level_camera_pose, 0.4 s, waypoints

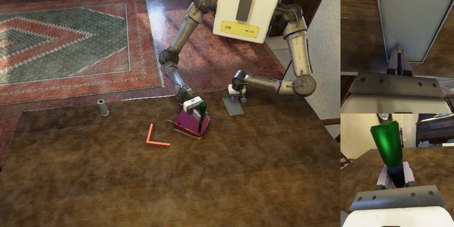R 146 894 717, 48 0 -88, -88 0 -48, 29. L 393 1072 1000, 2 100 4, -100 2 -2, 5. Base. Camera 1095, -1 77 63, 100 1 0
R537723429548500412412500452029 L598768500502600504400502498005 B500500500

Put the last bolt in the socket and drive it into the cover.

R537723429548499412412500452018 L598769499499600499400499498009
